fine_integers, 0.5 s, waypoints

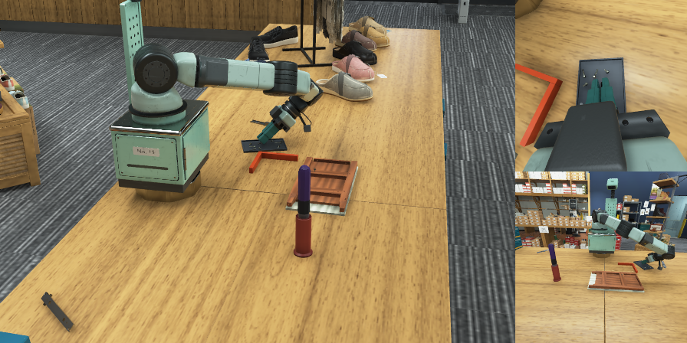R 205 371 27, -65 -35 -67, -47 88 0, 6. Camera 688 -1697 901, -21 88 -43, 97 23 -1
20533,37063,2743,5662,-22504,2459,620

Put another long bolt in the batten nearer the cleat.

25078,33183,5771,2030,-25253,713,1152
